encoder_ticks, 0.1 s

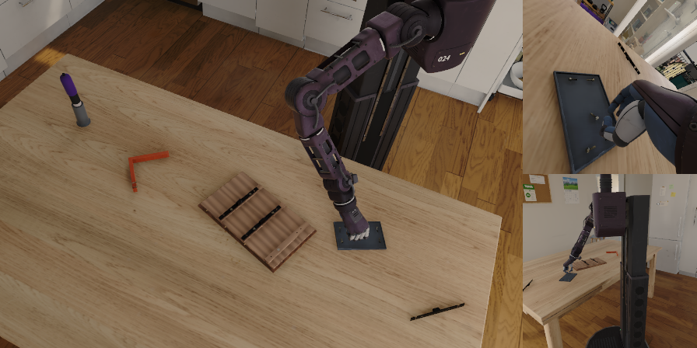R joints 15 72 -74 92 -27 -10 96, 329 -344 30, 0 0 -100, 95 31 0, 1, tips 14 29 91, 15 50 92, 5 36 62, -9 34 55, -18 33 50. Torso joints 792. Base. Camera 836 -946 1208, -54 29 -79, 41 91 6
2215,2865,1207,3100,1743,1938,3137,1,14,29,91,15,50,92,5,36,62,-9,34,55,-18,33,50,792,0,0,2048

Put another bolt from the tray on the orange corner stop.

2196,2851,1227,3081,1727,1945,3143,1,15,29,90,15,50,92,5,36,62,-9,34,55,-17,33,50,792,0,0,2048
